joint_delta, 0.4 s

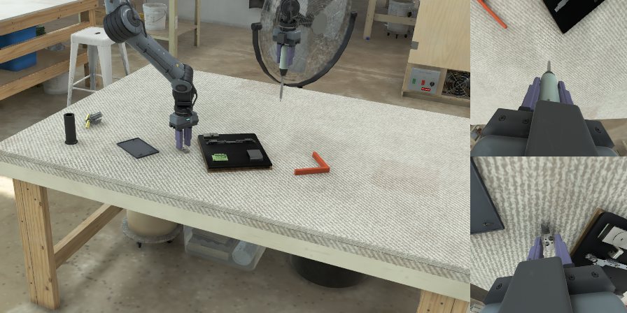R joints 36 22 -101 71 -38 -35 -42, 285 -121 790, 1 1 -100, 19 98 1, 26. L joints 85 43 -115 97 -63 -7 54, 461 261 1072, 0 1 -100, -100 0 0, 35. Torso joints 683. Base. Camera 1497 -1484 1663, -52 73 -45, 80 60 6

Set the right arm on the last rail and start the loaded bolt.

R493485495465518515485499 L501500501500499502499466 B500500500
